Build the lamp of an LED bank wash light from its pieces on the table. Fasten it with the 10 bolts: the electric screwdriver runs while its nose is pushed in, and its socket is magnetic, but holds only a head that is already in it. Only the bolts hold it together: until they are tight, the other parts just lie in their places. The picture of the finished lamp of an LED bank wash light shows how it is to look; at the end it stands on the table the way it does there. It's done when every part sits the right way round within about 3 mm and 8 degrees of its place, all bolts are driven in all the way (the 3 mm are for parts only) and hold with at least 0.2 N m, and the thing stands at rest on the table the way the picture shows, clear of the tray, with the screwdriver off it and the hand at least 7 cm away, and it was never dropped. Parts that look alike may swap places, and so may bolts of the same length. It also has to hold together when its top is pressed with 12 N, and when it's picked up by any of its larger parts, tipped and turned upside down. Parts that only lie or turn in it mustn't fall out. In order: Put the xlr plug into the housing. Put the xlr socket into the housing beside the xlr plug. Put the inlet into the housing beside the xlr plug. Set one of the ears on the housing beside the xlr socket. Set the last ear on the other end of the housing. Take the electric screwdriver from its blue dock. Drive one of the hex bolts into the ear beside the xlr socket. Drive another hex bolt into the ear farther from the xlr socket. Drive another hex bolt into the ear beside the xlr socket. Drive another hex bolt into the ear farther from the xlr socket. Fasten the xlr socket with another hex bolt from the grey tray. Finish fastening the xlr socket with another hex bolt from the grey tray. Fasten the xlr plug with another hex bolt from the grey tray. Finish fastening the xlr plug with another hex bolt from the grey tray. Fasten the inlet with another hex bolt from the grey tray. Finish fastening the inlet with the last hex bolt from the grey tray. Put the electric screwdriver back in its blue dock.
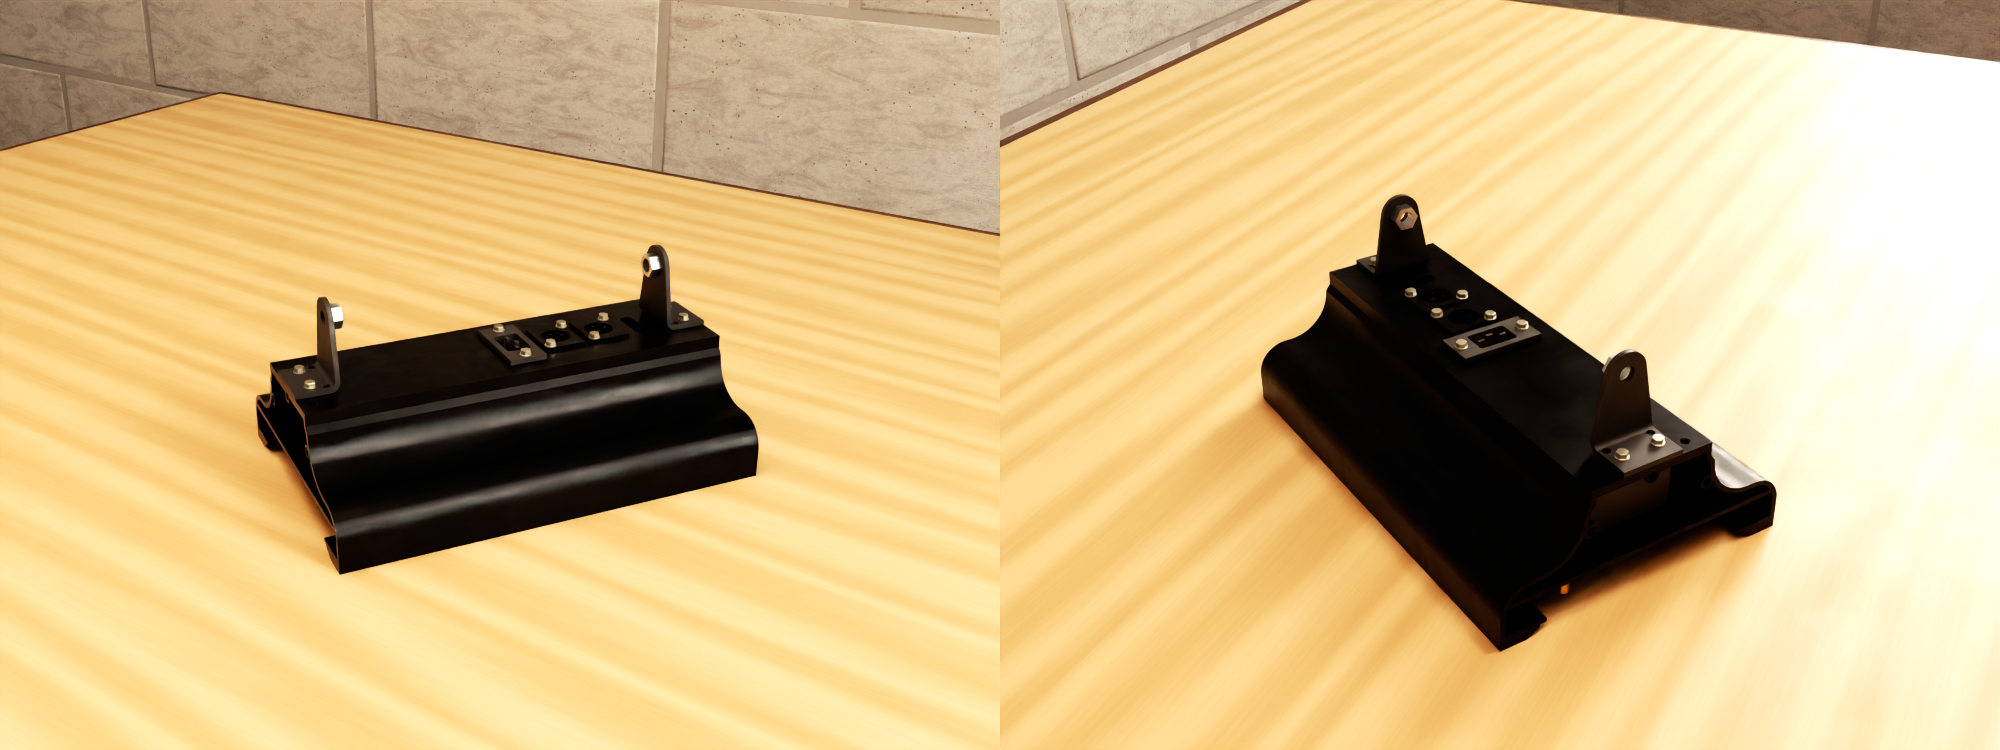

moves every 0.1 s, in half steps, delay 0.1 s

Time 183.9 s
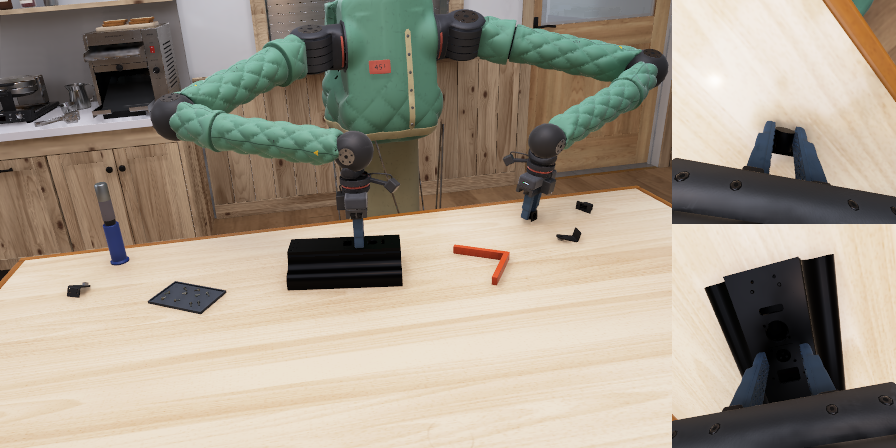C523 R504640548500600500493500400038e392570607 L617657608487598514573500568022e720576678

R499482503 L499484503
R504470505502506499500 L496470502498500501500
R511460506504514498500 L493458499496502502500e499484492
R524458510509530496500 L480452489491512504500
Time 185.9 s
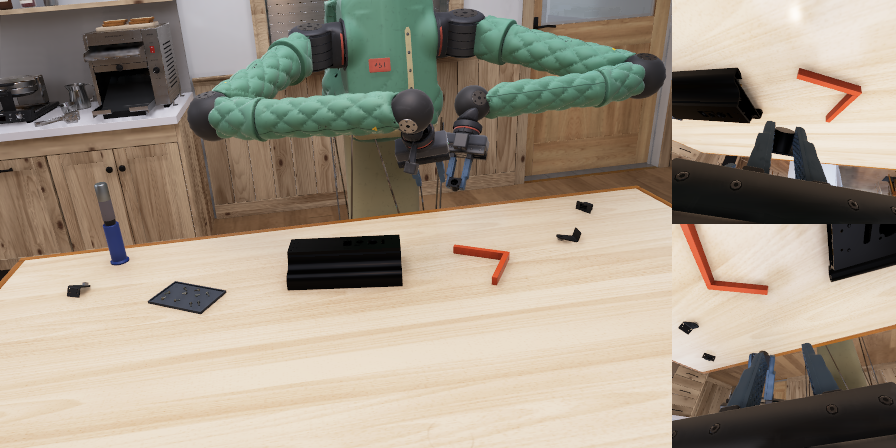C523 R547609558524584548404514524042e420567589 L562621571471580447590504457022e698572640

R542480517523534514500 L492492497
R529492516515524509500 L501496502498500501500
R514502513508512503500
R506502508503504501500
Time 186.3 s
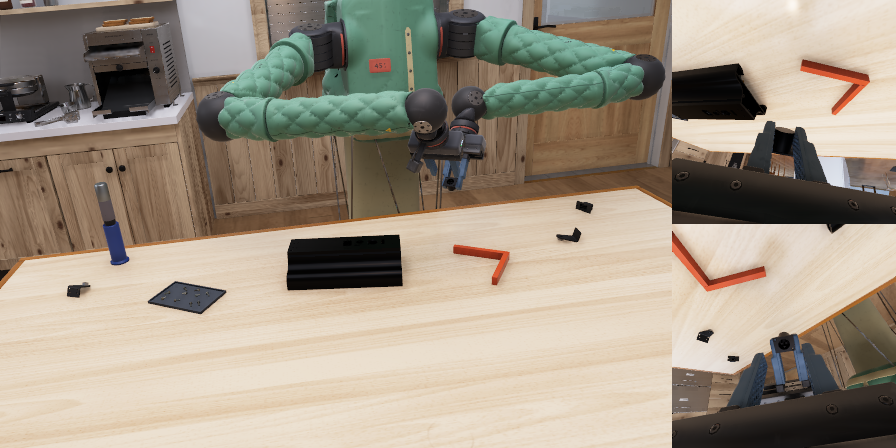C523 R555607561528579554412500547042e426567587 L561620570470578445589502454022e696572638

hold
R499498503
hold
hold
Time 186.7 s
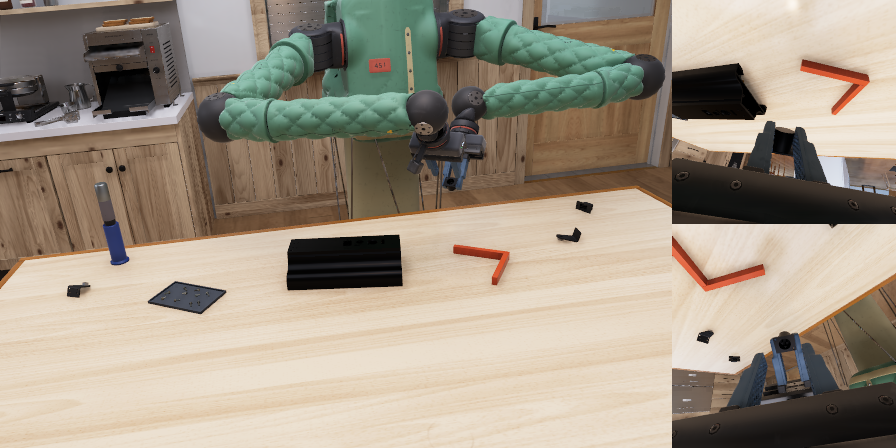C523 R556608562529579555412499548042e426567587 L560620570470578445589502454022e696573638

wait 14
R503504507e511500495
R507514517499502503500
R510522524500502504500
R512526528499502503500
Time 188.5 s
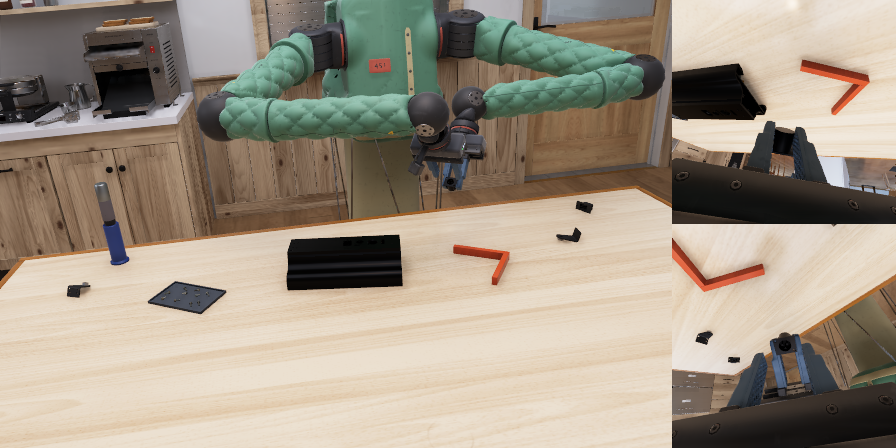C523 R556609563528579554412498548042e426567587 L560620570470578445589502454022e696573638

R510524524
R507518517
R504508509
R500500504
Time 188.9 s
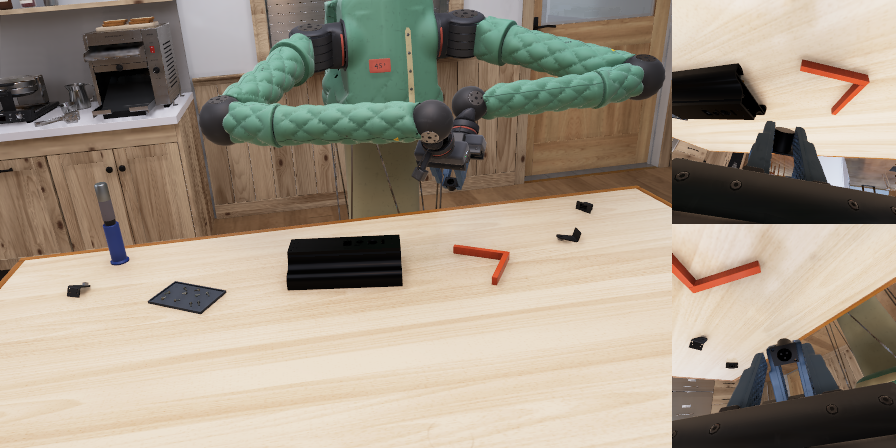C523 R559615568528580554413497549042e427570587 L561620570470578445589502454022e696573638

hold
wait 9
R499498503500500500460
R499498503500500500460
R498498501500500500460
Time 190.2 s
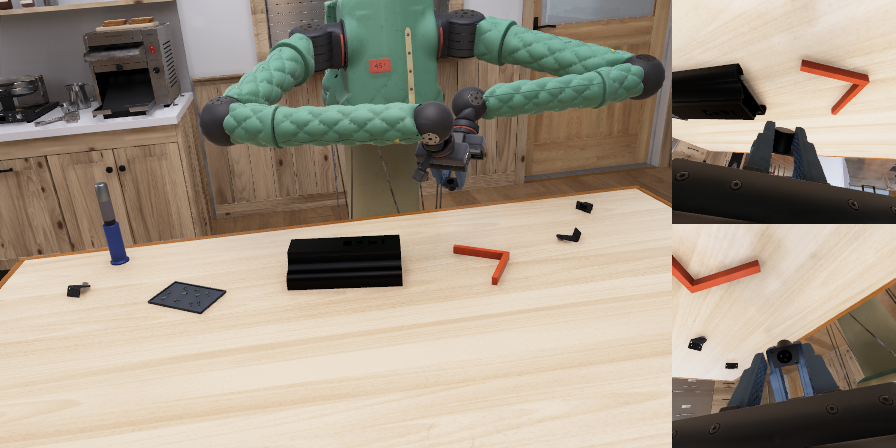C523 R559615568528580554413497549041e427570587 L561620570470578445589502454022e696573638

R498496501500500500469
hold
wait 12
L497498503499500498521
hold
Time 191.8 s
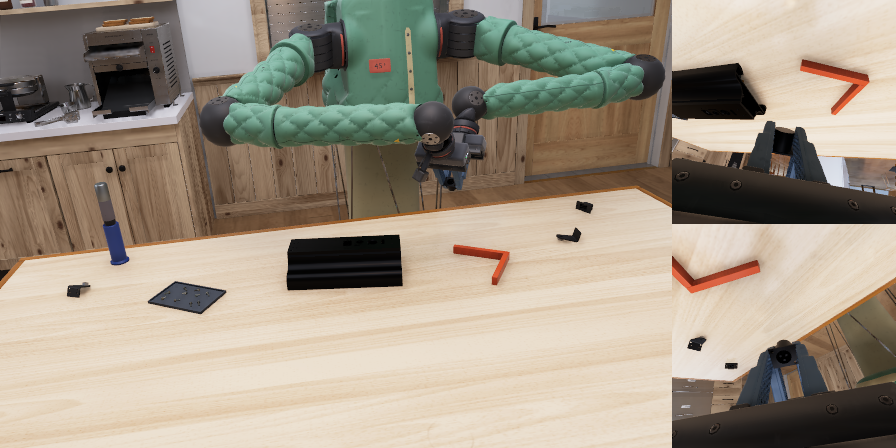C523 R559615568528580554413497548029e427570587 L561620570470578445589502455022e696573638

hold
hold
hold
L500492506
L503484512
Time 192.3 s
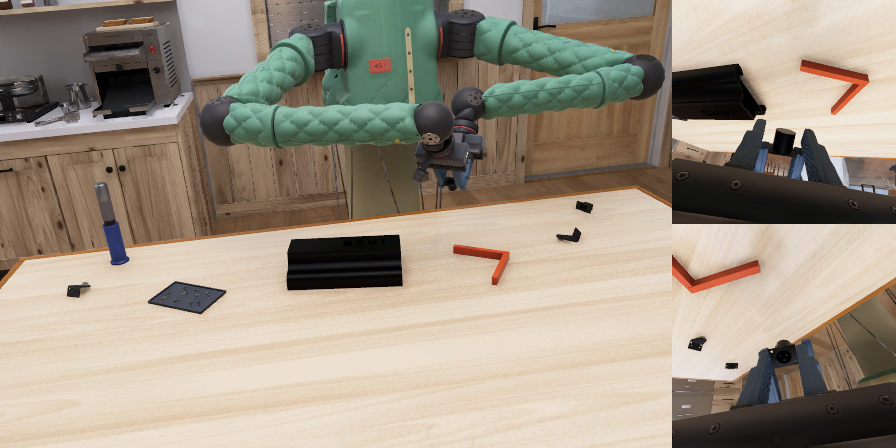C523 R559615568528580554413497549029e427570587 L560620570471578445589501455043e696573638

L508472518
L515462524
L521462530503496503500
L530472535508492508500
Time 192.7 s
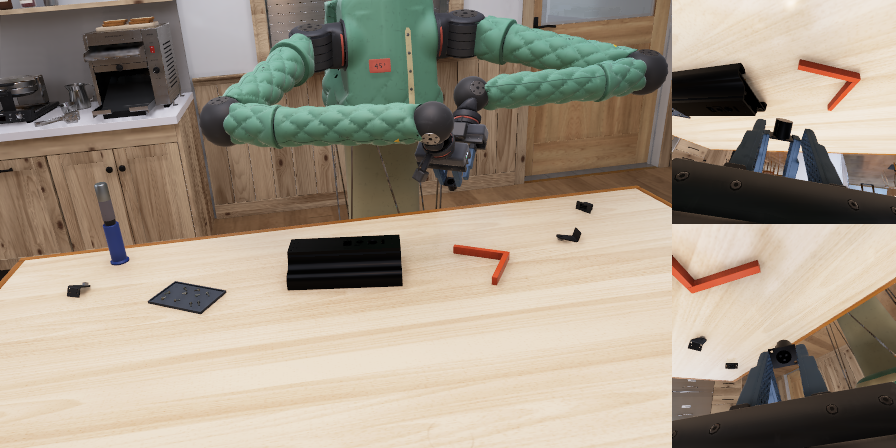C523 R559615568528580554413497549029e427570587 L563614574471578445589502455043e699570640

R495494498 L547490534513480516500
R491488493499502503500 L567508535518466523500
R477490488496510510500 L579520534524458527500
R462494481493518518500 L584524534528454530500
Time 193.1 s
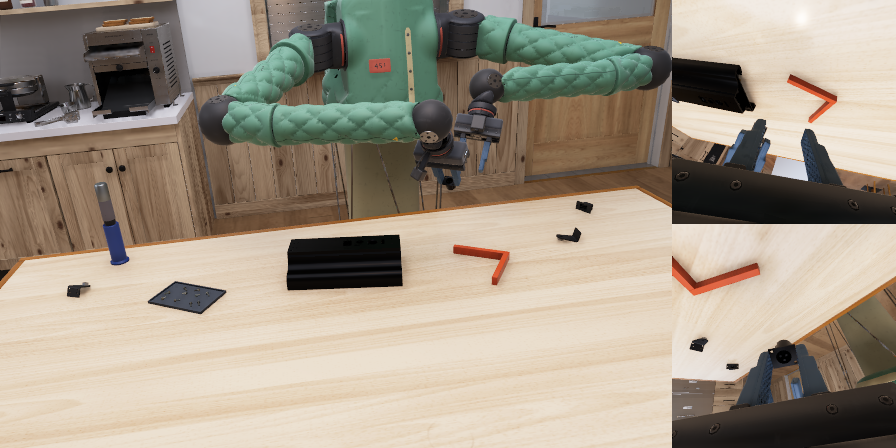C523 R558614567527580553414496550029e427569587 L575614582470580449595519474043e707570652

R449502478490526524500 L584526534530452531500
R440512477486532528500 L581526533530452529497
R438518476485534530500e473466507 L585528531529450527500
R437520475482538529500 L585530531529450527500
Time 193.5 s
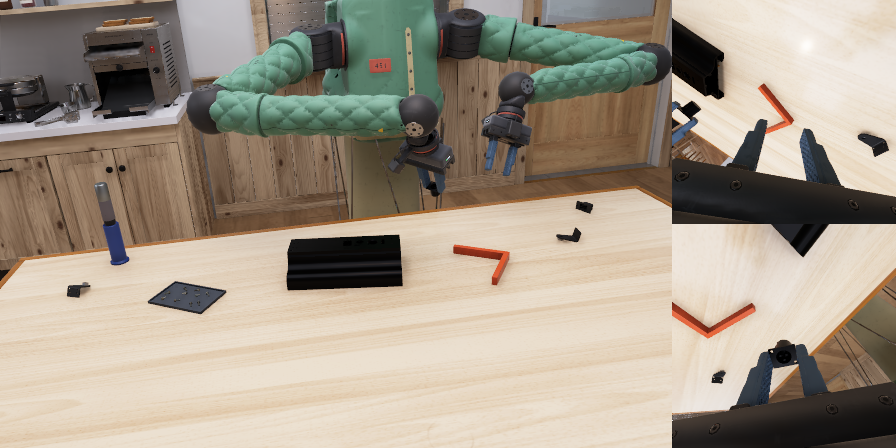C523 R546616562521589540428486568029e420563589 L593620589469584456590541516040e719571673

R438518476481538527500 L585530531528450525500e531482583
R436516477480538526500 L585528531529448522500
R434516478480540524500 L586528533529448522500
R434518478479540522500e473480514 L584528534529448522500
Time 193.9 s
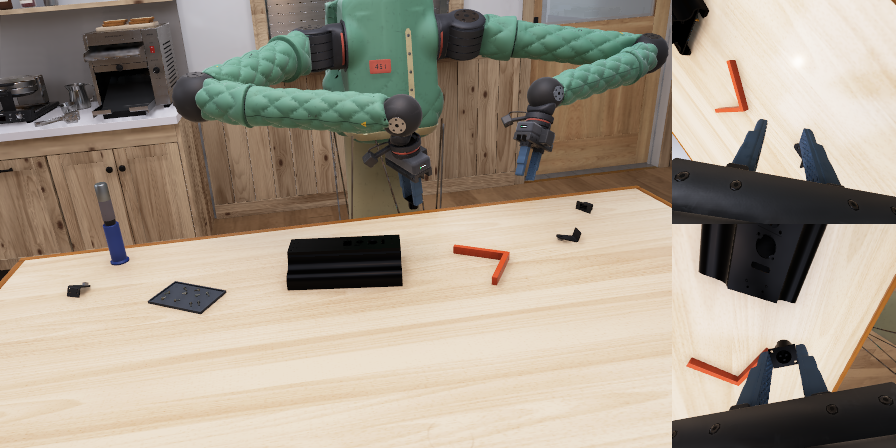C523 R533620556511597523454485588029e412556592 L612626596468587463566549557040e727567694

R434516478478540520500 L584526534530446520500
R435516480477540518500 L585526536530448520500
R437518479477540516500 L582528535527448519500
R441518479478538514500e481494512 L581528533529446516500
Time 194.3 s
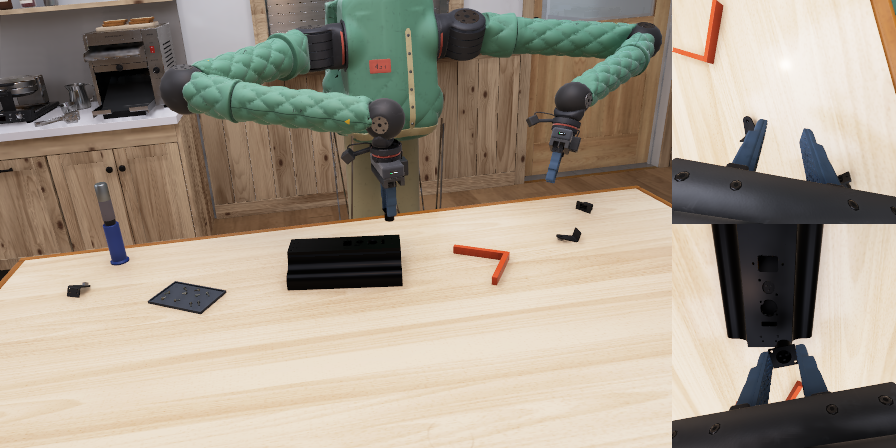C523 R518625552500600504486496599029e404551596 L631633603468590470528540587040e730561712

R454522485482530510500 L579526534530448515500
R467528488485522506500 L585526536530446514500
R483526496493510503500 L584530534529446512500
R491516499 L583526532529444512500
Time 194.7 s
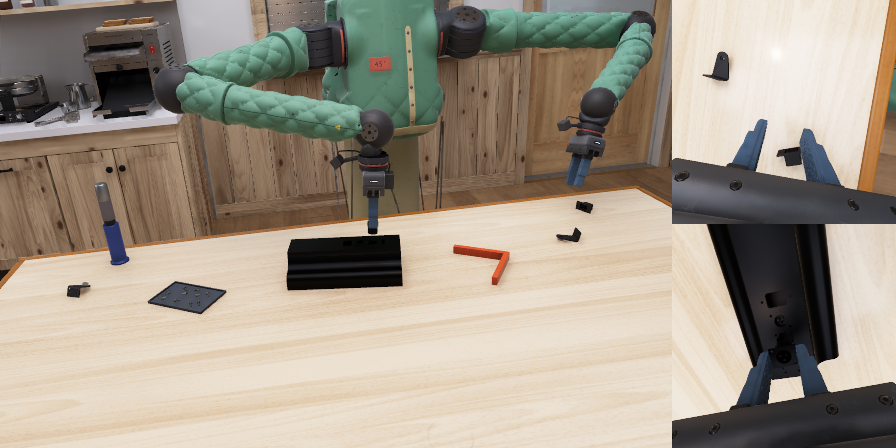C523 R510631548493599492506508599029e400551599 L649639610468592477485520597040e732553725

R496508502 L568526528524454510500
L554528520518464507500
L531522511512476503500
L510514504507488501500
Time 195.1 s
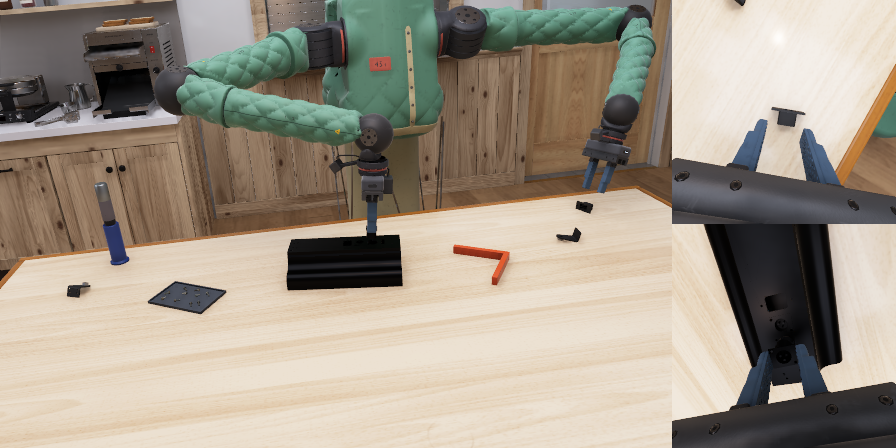C523 R509632548493599492506508599029e399553600 L663645614468593482454501589040e732549733

L498506501
hold
L499496503
L499496503
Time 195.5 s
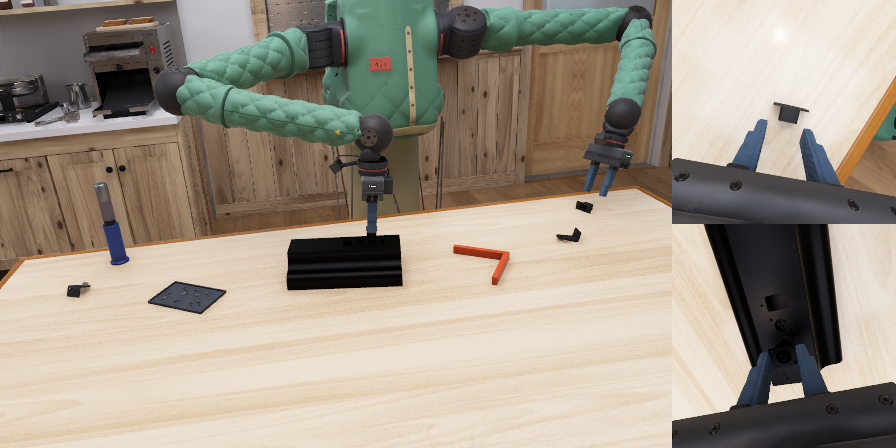C523 R509632548493599492506508599029e399553600 L664647615468593483451500587040e732550732

hold
hold
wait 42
R498500501
R498502501
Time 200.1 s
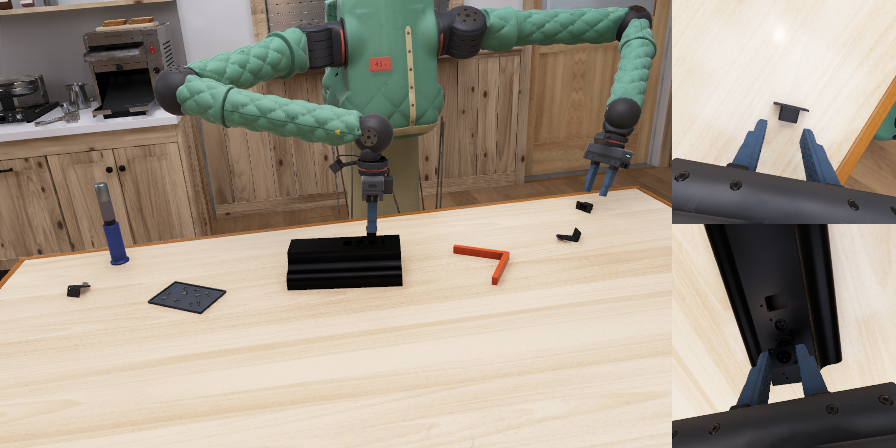C523 R509632548493599492506508599029e399553600 L664647615468593483452500587040e732550732

R496506502
R496506502
R497506503
R499506503
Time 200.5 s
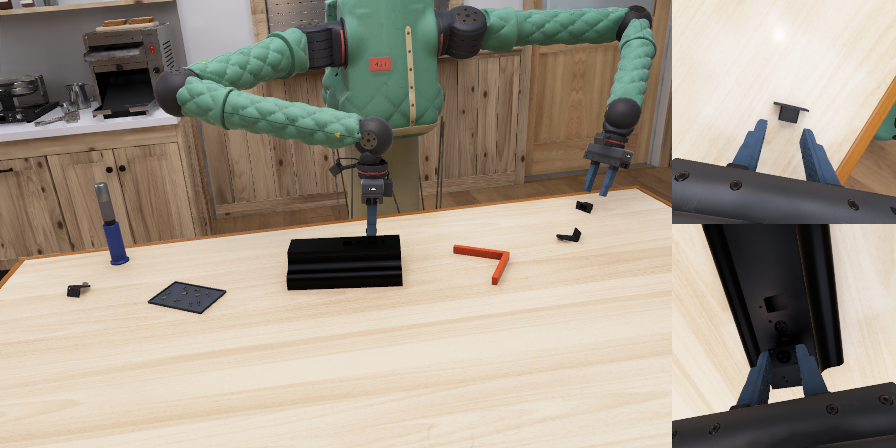C523 R509634548493599492506508599029e399553600 L664647615468593483452500587040e732550732

R499506503
R499504503
R499504503
R498506501
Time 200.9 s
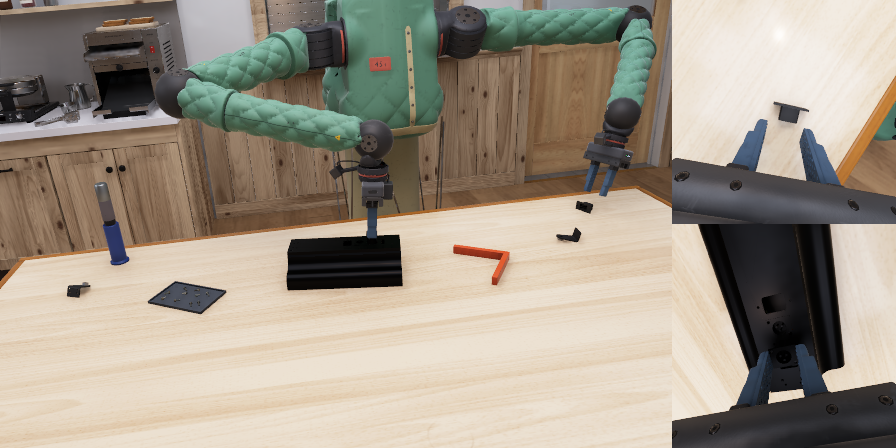C523 R509636548493599492506508599029e399554600 L664647615468593483452500587040e732550732

R496496502
R496496502
hold
hold
